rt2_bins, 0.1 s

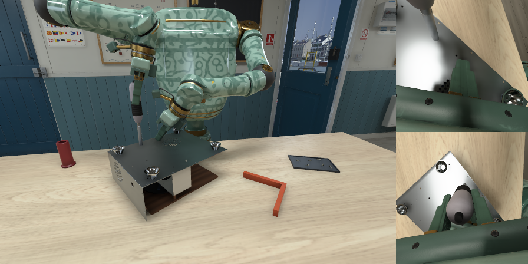R 388 -231 260, 2 -25 -97, -99 -12 1, 31. L 361 -174 121, -26 -54 -80, -90 43 0, 0. Base. Camera 980 -120 364, -93 13 -35, 14 99 -1

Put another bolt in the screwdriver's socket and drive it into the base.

0 128 128 128 128 127 128 207 128 128 128 128 128 128 255 128 128 128
